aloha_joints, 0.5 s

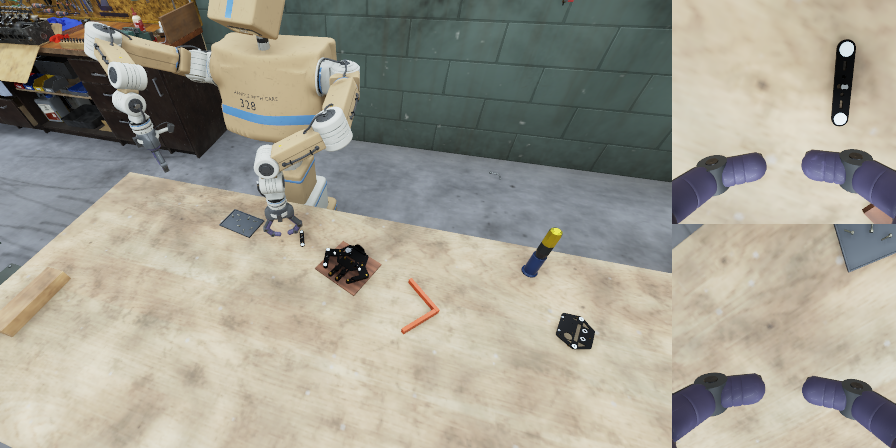R joints 129 34 -121 109 -72 26 107, 382 -270 252, 0 0 -100, 58 81 0, 21, tips 0 -19 130, 0 19 131. L joints 92 14 -110 83 -70 2 96, 420 162 69, 1 0 -100, -45 90 0, 20, tips 0 19 130, 0 -18 130. Torso joints 496. Base. Camera 1062 582 916, -64 -23 -73, -29 96 -5
[1.604, 0.243, -1.925, 1.445, -1.220, 0.042, 1.670, 0.16, 0.000, 0.019, 0.130, 0.000, -0.018, 0.130, 2.246, 0.587, -2.104, 1.900, -1.262, 0.456, 1.861, 0.17, 0.000, -0.019, 0.130, 0.000, 0.019, 0.131, 0.496, 0.000, 0.000, 0.000]

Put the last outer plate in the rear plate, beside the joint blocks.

[1.543, 0.393, -1.967, 1.694, -1.160, -0.097, 1.722, 0.16, 0.000, 0.019, 0.130, 0.000, -0.018, 0.130, 2.249, 0.585, -2.104, 1.897, -1.264, 0.459, 1.858, 0.17, 0.000, -0.020, 0.130, 0.000, 0.018, 0.131, 0.495, 0.000, 0.000, 0.000]
